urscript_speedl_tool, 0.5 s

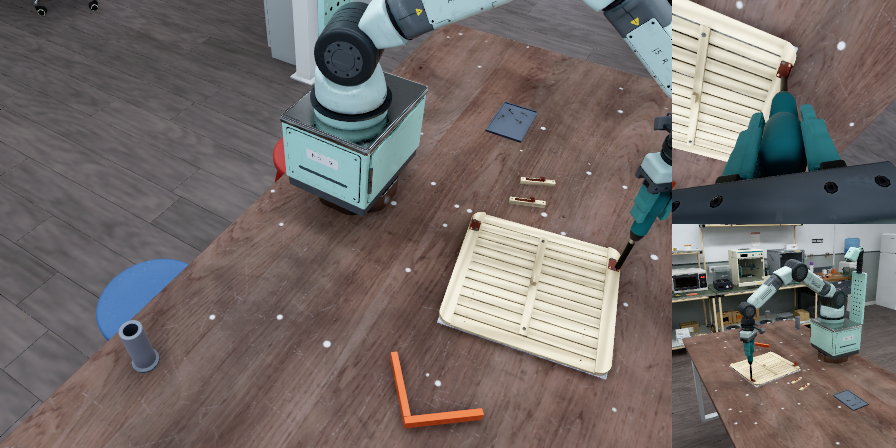R 563 716 697, 0 100 -1, 99 0 15, 34. Camera 903, 0 73 68, 100 0 0

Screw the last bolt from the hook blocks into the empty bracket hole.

speedl(in_tool([-0.002, 0.000, 0.002, 0.00, 0.00, 0.00]), a=5)
rq_move(255)
